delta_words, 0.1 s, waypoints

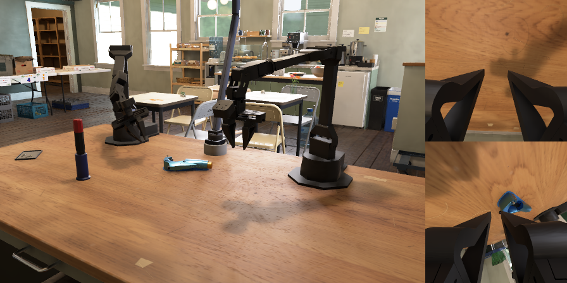R -272 347 1321, 53 76 -38, 80 -31 51, 14. L 76 281 993, 0 100 0, 84 0 -54, 34. Camera 450, 0 26 96, 100 0 0

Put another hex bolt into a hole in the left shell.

R left 30 down 2 away 6 tipaway 5 cw 10 tipright 4 L down 1 tipaway 0
